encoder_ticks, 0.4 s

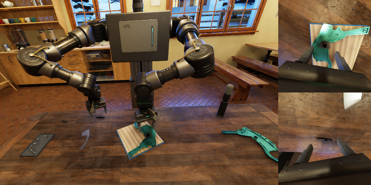R joints 76 36 -126 125 -65 -20 -25, 262 -288 54, -25 -10 -96, 37 -93 0, 80. L joints 76 1 -112 94 -71 -16 20, 411 33 60, 0 3 -100, 30 -95 -3, 70. Torso joints 813. Base. Camera 913 33 572, -87 -5 -49, -3 100 -5
2908,2452,611,3468,1311,1816,1762,80,2907,2065,775,3114,1241,1871,2276,70,813,0,0,2048

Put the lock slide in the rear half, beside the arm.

2898,2473,607,3489,1327,1764,1618,65,2907,2064,775,3114,1241,1871,2276,70,813,0,0,2048
